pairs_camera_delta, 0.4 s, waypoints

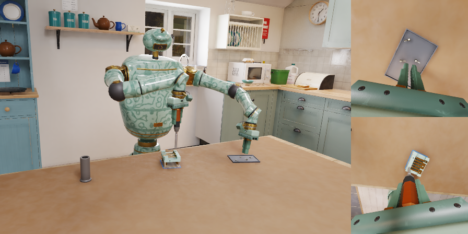R 5 21 1376, -7 97 25, -66 14 -74, 29. L 371 182 1492, -16 98 10, -38 -16 91, 8. Base. Camera 549, 4 -97 -23

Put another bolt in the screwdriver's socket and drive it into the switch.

R: position x=+0 y=+0 z=+0 rotation rx=-0.2 ry=+0.1 rz=-0.2 grip=-10 | L: position x=+47 y=+1 z=+12 rotation rx=+6.7 ry=+5.4 rz=-5.4 grip=+1 | base forward=+0 left=+0 turn_left=+0.0
